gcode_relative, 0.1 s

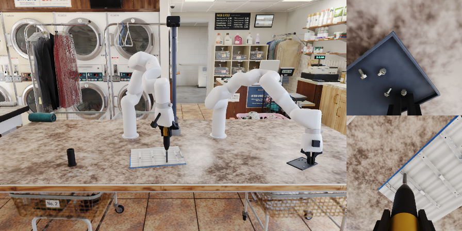R 507 -45 193, -9 8 -99, -58 -82 -1, 36. L 516 766 31, 21 -2 -98, 10 99 0, 8. Camera 1715 -6 627, -96 0 -27, 0 100 0

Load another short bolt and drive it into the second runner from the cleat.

T1 G91 G1 X0.0 Y0.0 Z0.0 A0.0 B0.0 C0.0 S1.1
T2 G91 G1 X0.0 Y0.0 Z0.0 A0.0 B0.0 C0.0 S9.0
